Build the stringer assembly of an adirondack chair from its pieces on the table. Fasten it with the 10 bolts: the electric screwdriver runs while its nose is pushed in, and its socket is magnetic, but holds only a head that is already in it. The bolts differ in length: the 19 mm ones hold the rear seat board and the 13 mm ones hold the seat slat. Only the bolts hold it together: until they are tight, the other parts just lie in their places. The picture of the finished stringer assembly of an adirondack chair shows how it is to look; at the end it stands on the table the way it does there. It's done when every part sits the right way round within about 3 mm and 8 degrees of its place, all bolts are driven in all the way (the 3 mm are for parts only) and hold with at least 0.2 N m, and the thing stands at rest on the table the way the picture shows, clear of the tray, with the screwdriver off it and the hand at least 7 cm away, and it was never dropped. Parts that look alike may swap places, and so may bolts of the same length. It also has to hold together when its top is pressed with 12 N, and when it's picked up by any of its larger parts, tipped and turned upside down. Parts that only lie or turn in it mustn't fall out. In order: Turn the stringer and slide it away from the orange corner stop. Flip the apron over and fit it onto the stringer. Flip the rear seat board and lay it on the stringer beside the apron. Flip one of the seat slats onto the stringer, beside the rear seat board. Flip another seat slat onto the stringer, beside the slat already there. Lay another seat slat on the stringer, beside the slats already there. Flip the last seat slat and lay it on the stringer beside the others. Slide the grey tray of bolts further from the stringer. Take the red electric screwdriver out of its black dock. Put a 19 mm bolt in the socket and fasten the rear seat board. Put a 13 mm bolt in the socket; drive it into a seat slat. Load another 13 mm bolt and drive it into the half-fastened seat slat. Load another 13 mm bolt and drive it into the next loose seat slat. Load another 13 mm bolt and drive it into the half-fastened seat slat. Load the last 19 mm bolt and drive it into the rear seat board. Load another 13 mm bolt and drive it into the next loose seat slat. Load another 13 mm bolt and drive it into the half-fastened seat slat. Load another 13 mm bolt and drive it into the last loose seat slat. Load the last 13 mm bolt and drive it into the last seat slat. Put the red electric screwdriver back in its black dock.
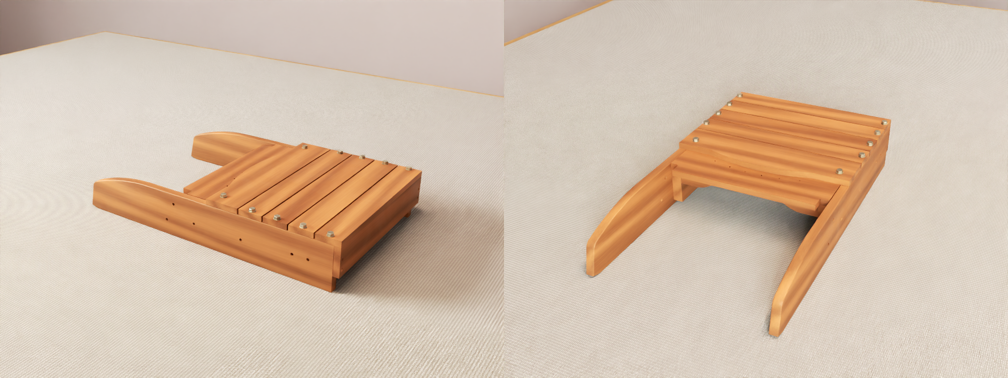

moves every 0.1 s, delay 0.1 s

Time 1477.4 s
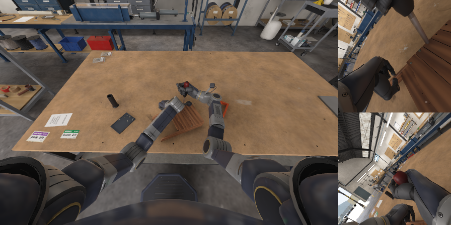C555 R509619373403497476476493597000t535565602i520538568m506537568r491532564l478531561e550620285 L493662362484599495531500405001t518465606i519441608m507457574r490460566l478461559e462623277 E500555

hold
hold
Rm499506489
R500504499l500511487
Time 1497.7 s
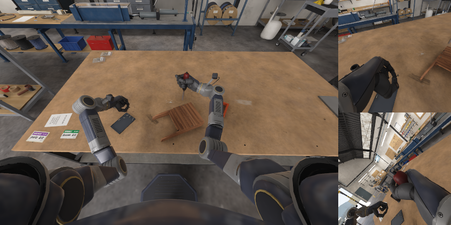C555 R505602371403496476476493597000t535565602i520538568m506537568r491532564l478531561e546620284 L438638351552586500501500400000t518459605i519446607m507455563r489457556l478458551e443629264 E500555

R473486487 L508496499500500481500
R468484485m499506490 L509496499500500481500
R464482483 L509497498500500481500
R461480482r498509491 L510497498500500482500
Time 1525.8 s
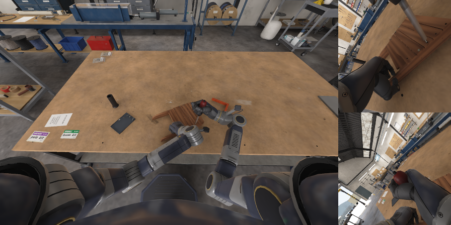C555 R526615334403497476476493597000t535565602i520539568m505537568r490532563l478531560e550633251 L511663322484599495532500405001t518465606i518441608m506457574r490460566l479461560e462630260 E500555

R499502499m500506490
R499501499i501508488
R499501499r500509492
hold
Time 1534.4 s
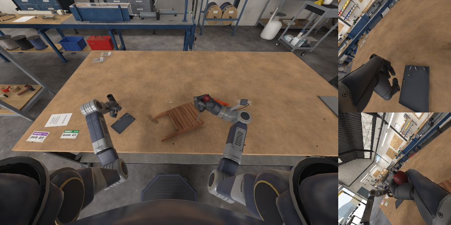C555 R527605334403496476476494597000t535565602i521538568m506537568r491532563l478531560e553633253 L409656354498600499506499400001t518465606i518441608m506457574r490460566l479461560e444630262 E500555

R499498498501500499500 L464500512501503499500
L474499508501502499500
R501499499 L484499504
Rr499509491 L493499501500500500500
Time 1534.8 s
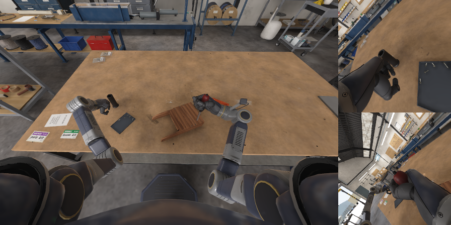C555 R526604333403497476476493597000t535565602i520538568m506537568r491532563l478531560e553633253 L396656359501600499502499400001t518465606i518441608m506457574r490460566l479461560e437626272 E500555

hold
hold
Ri500508488
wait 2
Rr498509492
hold
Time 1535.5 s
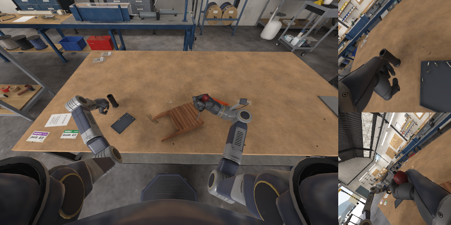C555 R526604334403497476476493597000t535565602i520539568m505537568r490532563l478531560e553633253 L394656359501600499502499400001t518465606i518441608m506457574r490460566l479461560e436625273 E500555

hold
Rl500511488
hold
Ri501508488
Rr499509492
hold
hold
Rl499510487
Rr500509491
Ri502508488
Rt498504497
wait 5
Rr499509492
Ri501508489
Rt499503498
hold
hold
Rr498509491
hold
hold
hold
Ri500508488
hold
hold
Rr499509492
hold
Rt499503499
Ri501508488
hold
Rr500509491
hold
hold
Ri502507488m499506490
Rt500504497 Li500499500
L503500498500497500500
Rm500506490 L507500497500492500500t500502500i500498500
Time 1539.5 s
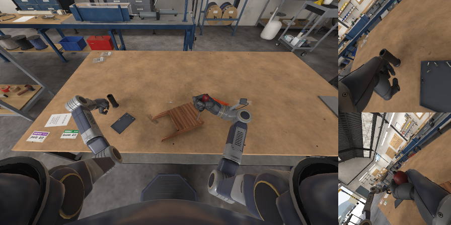C555 R526604334403497476476493597000t535565602i520538568m505537568r491532563l478531561e553633253 L395656359501600499503499400001t518465606i518441608m506457574r490460566l479461560e436625273 E500555

L514501496500483500500
Rr499509492 L520501494500475500500
Ri501508488 L526503492500469500500
L529503491500465501500
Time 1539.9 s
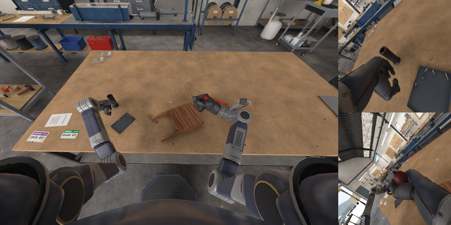C555 R526604333403497476476493597000t535565602i521538568m505537568r491532563l478531561e553633253 L401657357501600499532499405004t518467606i518439608m506457574r490460566l479461560e442628268 E500555

Rl499510486 L529503491500464501500
L529503492500464500500
Rt498504498 L529503492500463500500
L529503492500463500500
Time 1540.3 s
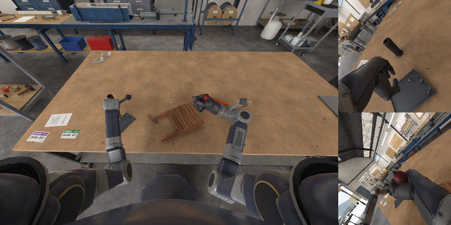C555 R526604334403497476476493597000t535565602i520538568m505537568r491532563l478531560e553633253 L414658354500600500576500435004t518467606i518439608m506457574r490460566l479461560e449630262 E500555

Ri500508488 L529503491500463500500
Rt499504497r498509492 L529503491499463500500
L528504491499464499500
Rm500506490 L527506492499466499500
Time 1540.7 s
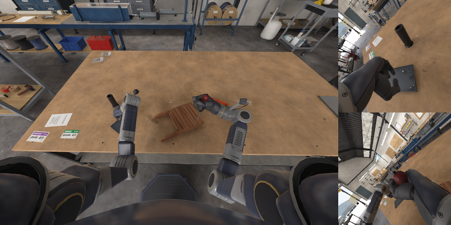C555 R526604334403497476476493597000t535565602i520539568m505537568r491532563l478531560e553633253 L426660350499600501599501485004t518467606i518439608m506457574r490460566l479461560e454628268 E500555

L523510493499472499500
Rl500510487 L517515494499479500500
Ri501508488 L510516496500487500500
L504514498500494499500
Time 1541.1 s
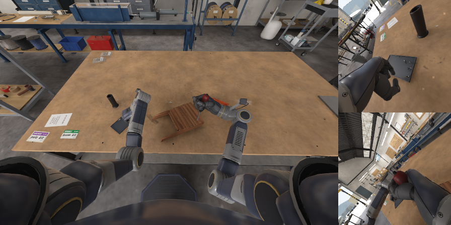C555 R526604333403497476476493597000t535566602i520539568m505537568r490532563l478531560e553633253 L435665347499600501597501523004t518467606i518439608m506457574r490460566l479461560e460624275 E500555

Rr499509491 L501508499
L500503499
hold
hold
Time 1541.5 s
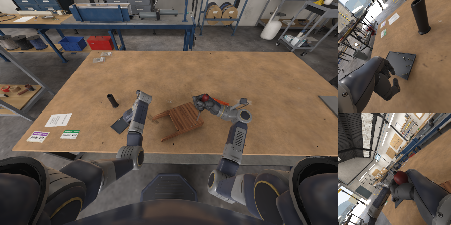C555 R526604333403497476476493597000t535566602i520539568m505537568r490532563l478531560e553633253 L436668347500600501597500526004t518467606i518439608m506457574r490460566l479461560e461623276 E500555

Ri502508488r500509492
hold
Rl500509487
hold
Rt499503498
hold
Ri501508488
Rl500509488
Rr499509492
hold
hold
hold
Rm501506490
hold
Rr498509492
Ri500508488m500506490
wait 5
Ri501508488r499509491
hold
hold
Rm499506490
hold
Rr500509492
hold
Ri502508488m500506490
hold
hold
L499500502
L498502507
L496505512
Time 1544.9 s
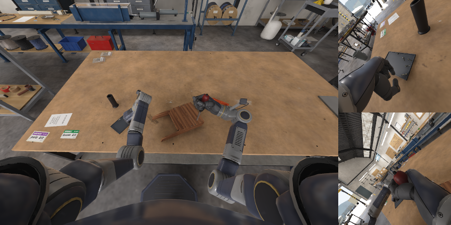C555 R526604333403497476476493597000t535565602i520538568m505537568r491532563l478531560e553633253 L436669348500600501597500526004t518467606i518439608m506457574r490460566l479461560e460623277 E500555

Ri501508488r499509492 L495508516
Rt499503499 L496509514
L497509508
L498507503
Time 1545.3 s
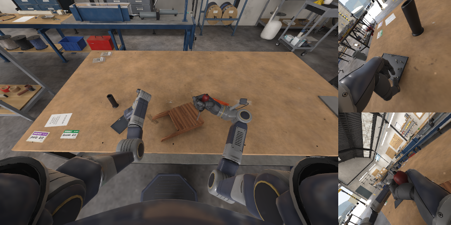C555 R526604334403497476476493597000t535565602i520538568m505537568r491532563l478531560e553633253 L434673354500600500597500526004t518467606i518439608m506457574r490460566l479461560e460620282 E500555

L499505500
L497503498
L495501497
Rt498504497r498509492 L493500496
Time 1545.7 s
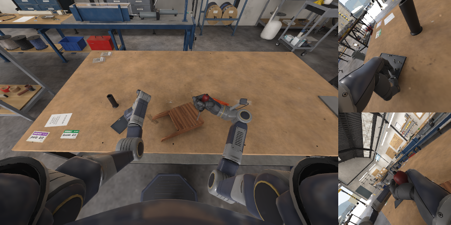C555 R526604333403497476476493597000t535565603i520538568m505537568r491532563l478531560e553633253 L433675355500600501597500526004t518467606i518439608m506457574r490460566l479461560e460619283 E500555

L492500496
Ri500508488 L491500496t500501501
L491500497
Rm501506490 L492499497
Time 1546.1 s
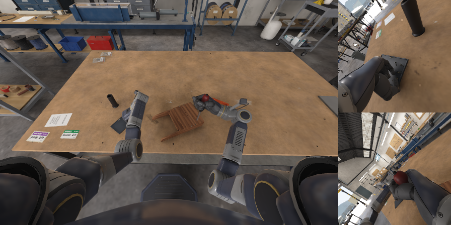C555 R526604333403497476476493597000t534565602i520539568m505537568r490532563l478531560e553633253 L430675354500600501597500526004t518467606i518439608m506457574r490460566l479461560e459620282 E500555

L492499496
Rr499509491 L494499497
Ri501508488 L496498498
Rm500506490 L498495499
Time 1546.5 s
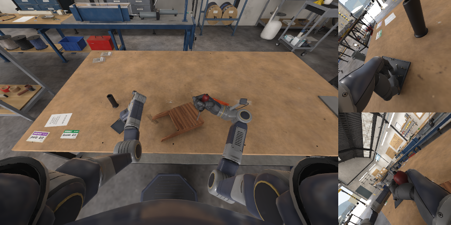C555 R526604333403497476476493597000t534565602i520539568m506537568r490532563l478531560e553633253 L427675353500600500597500526005t518468607i518439608m506457574r490460566l479461560e457621281 E500555

Rt499504498 L499492499
Rl499509488 L500490499
Rr500509492 L500491499
Ri502508488 L500494499
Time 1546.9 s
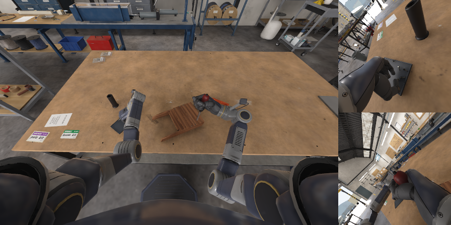C555 R526604333403497476476493597000t534565602i520539568m506537568r490532563l478531560e553633253 L426671353500600501597500526005t518468607i518439608m506457574r490460566l479461560e457621281 E500555

hold
Rt500504497l500509488
hold
Le494500501
Rm499506490
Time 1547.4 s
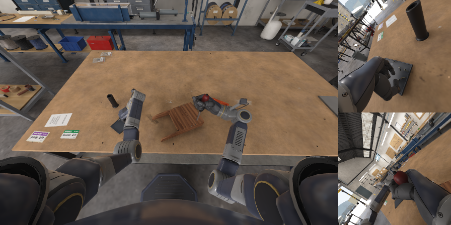C555 R526604333403497476476493597000t535565602i520538568m506537568r491532563l478531560e553633253 L426671353500600501597500526005t518468607i518439608m506457574r490460566l479461560e457621281 E500555

hold
Ri501508488
Rr499509492 L501500498t500498500
L503499495502498500500t500496498i500503498m500500499r500500499l500500499
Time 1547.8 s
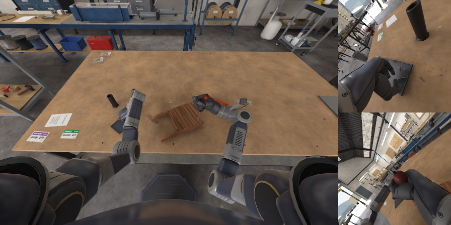C555 R526604333403497476476493597000t535565602i520538568m505537568r491532563l478531560e553633253 L426671353500600501597500526005t518468607i518439608m506457574r490460566l479461560e456621281 E500555

L506498490503496501500t501492496i501507497m500500497r500500497l500500498
Rt498504497r498509491 L509498485505493502500t501489494i502511495l501500497
Rm500506490 L511498482506491502500t501490495i502509496m500500497r500500497
Ri500508488l500509488 L510498484505493501500t500494498m500500497r500500497l501499497
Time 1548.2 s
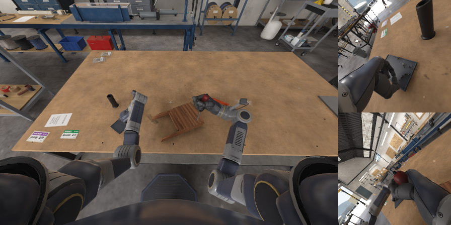C555 R526604333403497476476493597000t535565602i520538568m505537568r491532563l478531560e553633253 L430670348497600506594500533000t518459603i520447605m506457571r490460563l479461557e457624277 E500555

L507498489503495501500t499506503i499495503m500500502r500500502l500500502
L503499494t499506503m500500504r500499503l500500502
hold
L499500499500500500500i499498501r500500502l500500502
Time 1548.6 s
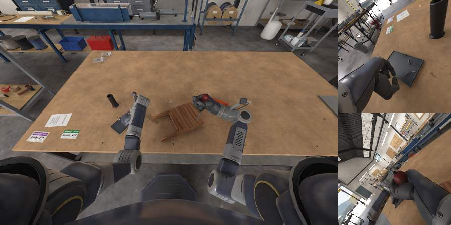C555 R526604334403497476476493597000t534566601i520539568m505537568r490532563l478531560e553633253 L432670345495599510592500539000t518463606i519443607m506457573r490459565l479461558e458626273 E500555

Rr499509492
Ri501508488 L500499499
hold
Rr500509492
hold
Rt499503498
Ri502508488
hold
Rm501506490
hold
hold
Rt499503498l500508488
Rm500506490
Rr499509491
Ri501508488
hold
Rr498509492
Rm499506490
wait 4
Ri500508488
hold
Rr499509491
hold
Rl501509488
Ri501508488m500506490
Rr500509492 L499500500
Rt500503499 L498501503500501500500
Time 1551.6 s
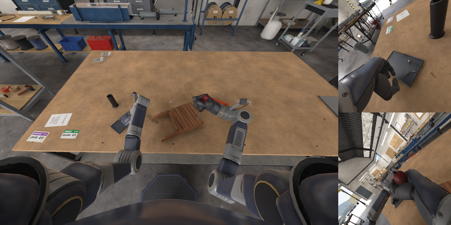C555 R526604334403497476476493597000t535565602i520539568m505537568r490532563l478531560e553633253 L432670345495599510592500539001t517465606i518442608m506457574r490460566l479461560e458626273 E500555

L497503507500502500500
L495505512500503500500
L494508514500504500500
Rl500508488 L495509511501503500500
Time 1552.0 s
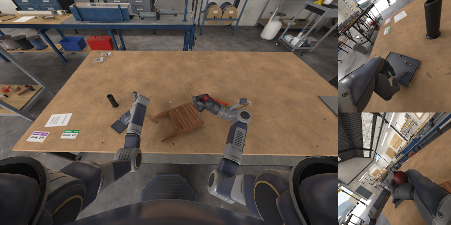C555 R526604334403497476476493597000t535565603i520539568m505537568r491532563l479531560e553633253 L431671348496599510593500537001t517465606i518442608m506457574r490460566l479461560e458624275 E500555

Rt499504497i502507488m501506490 L497508506501502500500
L499506502
L500505500
Rr499509492 L500503499
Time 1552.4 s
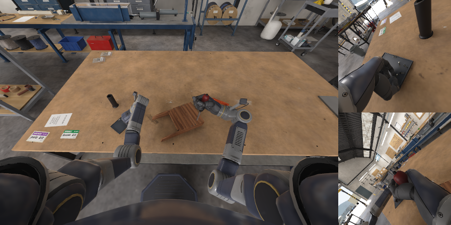C555 R526604333403497476476493597000t535565602i520538568m506537568r491532563l478531560e553633253 L429675352496599510594500533001t517465606i518442608m506457574r490460566l479461560e457623277 E500555

L500502499
Ri501508488
Rm500506491
Lt500501501
Li500499501
Rm499506490
Rr498509491 Lt500498500i500502500r500500499l500500499
Ri500508488 Lt501495498i501504498m500500497r500500497l500500497
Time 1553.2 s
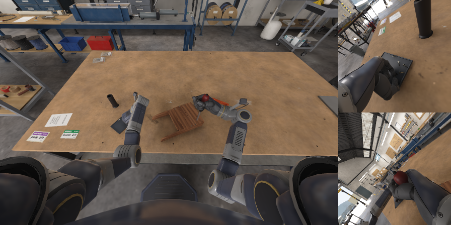C555 R526604334403497476476493597000t535565602i520538568m505537568r491532563l478531560e553633253 L429676352496599511594500533000t517464606i519442607m506457574r490460566l479461560e457623278 E500555

Li501505498l501500497
L499502498t501496498m500500497r500500497
Lm500500497r500500497l501499497
Lt500498500m500500497
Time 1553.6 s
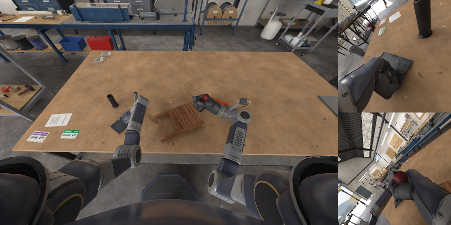C555 R526604334403497476476493597000t535565602i520539568m505537568r490532563l478531560e553633253 L429676352496599511594500533000t518460604i519446606m506457571r490460563l480461557e457623277 E500555

Lt500497500i500502500m500500497r500500497
Lm500500497r500500497l500500498
Ri501508488 Li500503499m500500497l500500498
Rr499509492 Lt500497499m500500497r500499497l500500498
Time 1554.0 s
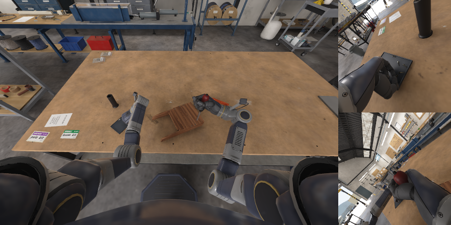C555 R526604334403497476476493597000t535565602i520539568m505537568r490532563l478531560e553633253 L429676352496599511594500533000t518460605i519446606m506456567r490460559l479460554e457623277 E500555

Lm500500497l500499498
Lm500499498
Rm500506491 L500501498m500499498r499499499
Rr500509492l499510487 L500500498m500499499l500499499
Ri502508488 L500498498r499499499
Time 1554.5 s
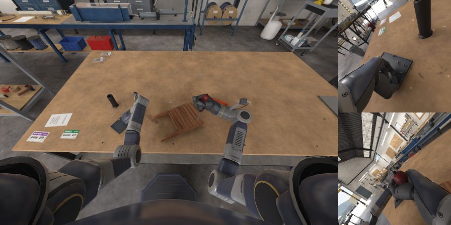C555 R526604334403497476476493597000t535565602i520539568m505537568r490532563l478531560e553633253 L429676352496599511594500533000t518460605i519446606m506456563r490459557l479459551e457623277 E500555

L500494498r500498499
Rt498504497 L500491499t500497499
Rm501506490 L500492499
L500494499t500497499
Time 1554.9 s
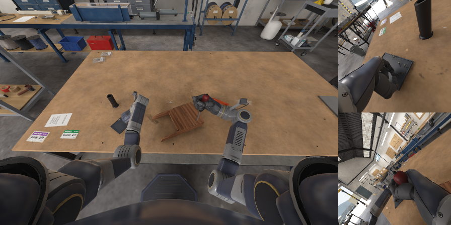C555 R526604333403497476476493597000t535565602i520538568m505537568r491532563l478531560e553633253 L430674352496599511594500533000t518459605i519446607m506455563r490457556l478458551e457623277 E500555

L500496499
Li501504499
Ri501508488
Rt499503498m500506490r499509492 Lt501496498i501504498
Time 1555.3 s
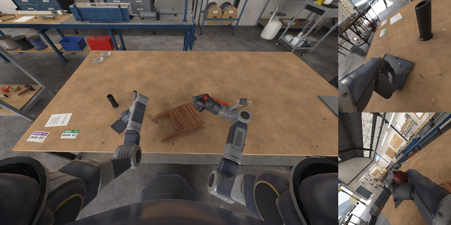C555 R526604333403497476476493597000t535566601i520538568m506537568r491532563l478531560e553633253 L430672352496599511594500533000t518459605i519446607m506455563r490457556l478458551e457623277 E500555

hold
Li500504498
Rm499506490 L499499499
L499497499501501500500
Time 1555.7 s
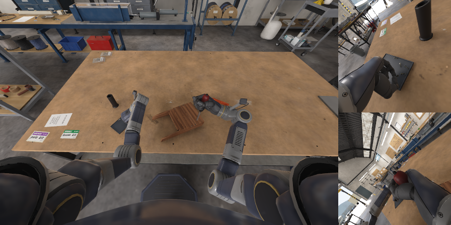C555 R526604333403497476476493597000t535565601i520538568m506537568r491532564l478531560e553633253 L430672352496599511594500533000t518459605i519446607m506455563r490457556l478458551e457623277 E500555

Rr498509492 L499495498503503500500t500495498
Rl500511487 L499493498504505501500
Ri500508488 L499491498505507501500
L499489498507508501500
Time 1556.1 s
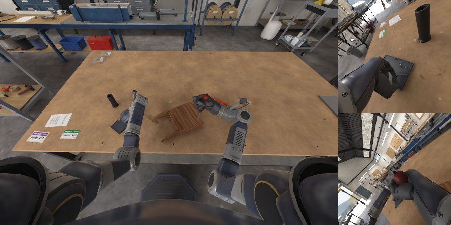C555 R526604333403497476476493597000t535565601i520538568m505537568r490532564l478531560e553633253 L429670352496599514596500530000t518459606i519446608m506455563r490457556l478458551e457625274 E500555

L499487497509509502500
L499485497511512502500
Rr499509491 L499483497512513501500
Rl499510487 L499483497512513501500
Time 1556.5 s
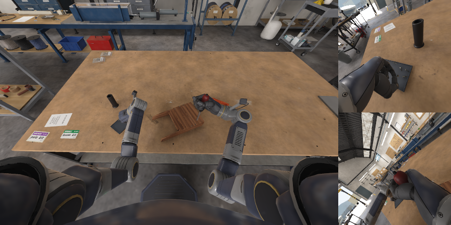C555 R526604333403497476476493597000t535565602i520539568m505537568r490532564l478531560e553633253 L429665352497596527599499515000t518459606i519446608m506455563r490457556l478458551e455629264 E500555

Ri501508488 L499483497512514500500
L500484497513514499500
Rt499503499m500506490 L500484497513514499500
L501485497513514499500
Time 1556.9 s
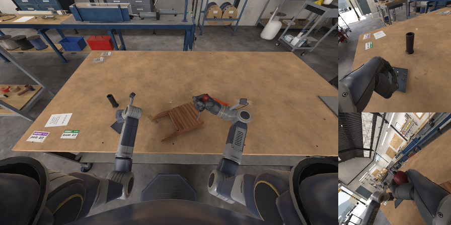C555 R526604334403497476476493597000t535565602i520539568m505537568r490532563l478531560e553633253 L429657352504589545600499494000t518459606i519446608m506455563r490457556l478458551e451633251 E500555

Rr500509492 L501485498513514498500
Ri502508488 L502486498512514497500
L502487497512514496500
Rt499504497m501506490 L503488497512514495500
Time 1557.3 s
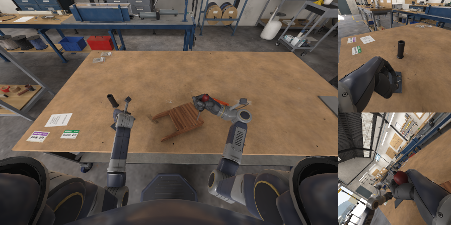C555 R526604334403497476476493597000t535565603i520539568m505537568r491532563l478531560e553633253 L430651352518580558596499472000t518459606i519446608m506455563r490457556l478458551e449633239 E500555

R499499499 L504488498512514495500
R496498499 L504488498511514494500
R491496500 L505489498511514494500
R485493502 L506490499511514493500
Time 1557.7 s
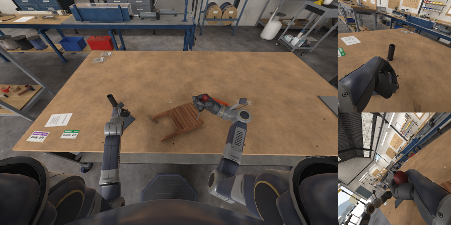C555 R525604334403497476476493597000t535565602i520538568m506537568r491532563l478531560e553633253 L433645352537567565588499452000t518459606i519446608m506455563r490457556l478458551e448633230 E500555

R480491503 L506491499510514492500
R474490504i501508488m500506491r499509492 L507492499510514492500
R469488505 L508492499510514491500
R463485506 L509492499509514491500
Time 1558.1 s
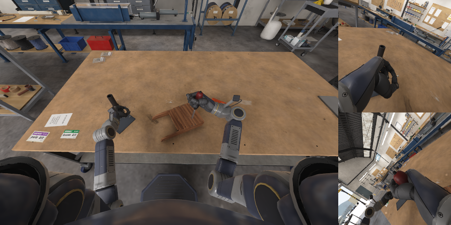C555 R517601335403497475476493597000t535565602i520538568m506537568r491532563l478531560e552633253 L436641352557552564575499434000t518459606i519446608m506455563r490457556l478458551e449632228 E500555

R459483507m499506490 L510493500509514491500
R456483507 L511493500509514490500
R455483507r498509492 L512493500508515489500
R455482508 L512494500507515489500
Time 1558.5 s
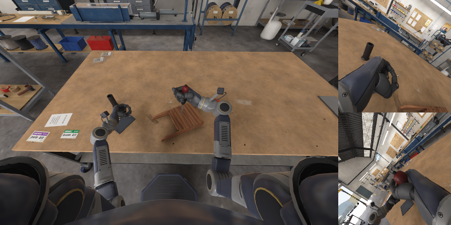C555 R499594339403497475475493597000t535565602i520539568m505537568r491532563l478531560e551632256 L442638352575534556560499420000t518459606i519446608m506455563r490457556l478458551e450633231 E500555

R455482508i500508488 L513495500506514489500
R455482508 L513496500506514489500
R455482508 L514497501505514488500
R456483507 L514498501504514488500
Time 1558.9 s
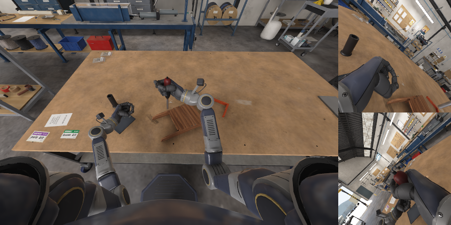C555 R479587342403497475475493597000t535565602i520539568m505537568r490532563l478531560e548630263 L448635352590516540541499409000t517459606i519446608m506455563r490457556l478458551e451633239 E500555

R458485507 L515498500504514489500
R462488506 L515498500503514489500
R467490505i501508488r500509491 L515499501502513489500
R471494504t500504497 L514499500502512490500
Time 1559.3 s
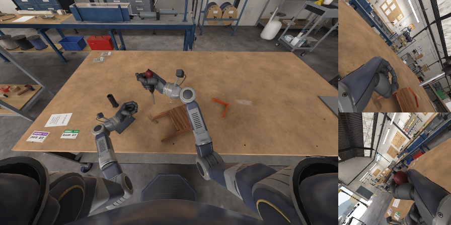C555 R461581345403497475475493597000t535565602i520539568m505537567r490532563l478531560e542627271 L455634352598497521520499402000t517459606i519446608m506455563r490457556l478458551e451633250 E500555

R476497503m500506491 L512499500502510492500
R480500501 L510499500501508494500
R485501500i502508488 L508499500500506495500
R490504499 L506499499500504496500
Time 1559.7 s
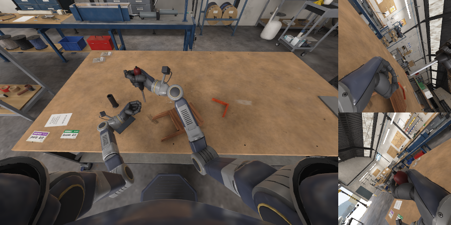C555 R449579347403497475475493597000t535566601i520539567m505537567r491532563l478531560e538624275 L460633352599484505505500400000t517459606i519446608m506455563r490457556l478458551e451632257 E500555

R494504499m501506491l500511488 L504500499
R495503499t499503498r499509492 L502500499500501499500
R496502499
R498501499 L501499499
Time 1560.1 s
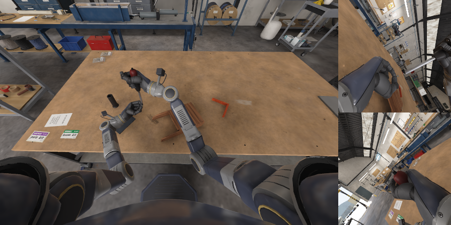C555 R445581347403497475476493597000t535566601i520539567m506537567r491532563l479531560e536624275 L461633352598479501501500400000t517459606i519446608m506455563r490457556l478458551e451631259 E500555

R499500499
Rm500506491
R501499499i501508488
Rl499510487
